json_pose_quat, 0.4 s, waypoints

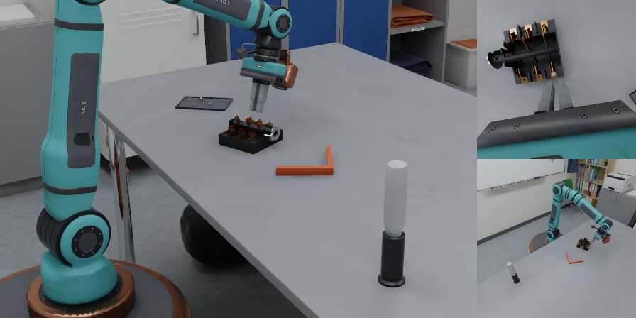R 553 -231 65, -32 5 -95, 15 99 1, 10. Base. Camera -1161 -1178 764, 79 47 -40, 49 -87 -3
{"arm": {"position": [0.553, -0.231, 0.065], "rotation": [0.162, -0.073, -0.984, -0.016], "gripper": 0.010}, "base": [0.000, 0.000, 0.000]}

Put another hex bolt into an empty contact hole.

{"arm": {"position": [0.578, -0.175, 0.085], "rotation": [-0.003, 0.087, -0.996, -0.005], "gripper": 0.014}}
